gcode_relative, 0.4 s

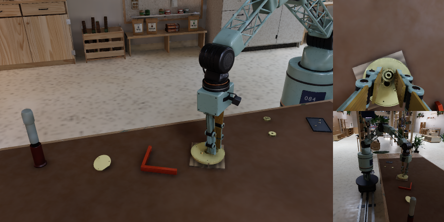R 898 -484 70, -1 5 -100, 93 -36 -3, 30. Base. Camera 1828 -429 736, -84 -21 -49, -24 97 0

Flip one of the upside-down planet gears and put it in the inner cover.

G91 G1 X0.0 Y0.2 Z-4.2 A0.0 B0.0 C0.0 S19.2
